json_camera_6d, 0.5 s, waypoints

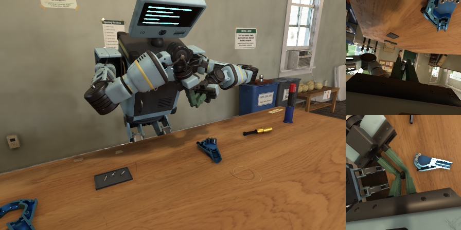R 80 -58 801, 30 74 60, 44 44 -78, 13. L 93 -46 820, -52 64 -57, 81 14 -58, 14. Base. Camera 1143, -5 -95 -29
{"right": {"position": [0.080, -0.058, 0.801], "rotation": [0.845, -0.498, 0.193, 0.440, 0.445, -0.780], "gripper": 0.013}, "left": {"position": [0.093, -0.046, 0.820], "rotation": [0.287, 0.755, 0.589, 0.805, 0.143, -0.576], "gripper": 0.014}, "base": [0.000, 0.000, 0.000]}

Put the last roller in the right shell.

{"right": {"position": [0.080, -0.058, 0.801], "rotation": [0.845, -0.499, 0.193, 0.441, 0.445, -0.779], "gripper": 0.000}, "left": {"position": [0.095, -0.047, 0.820], "rotation": [0.287, 0.754, 0.591, 0.805, 0.143, -0.575], "gripper": 0.026}, "base": [0.000, 0.000, 0.000]}
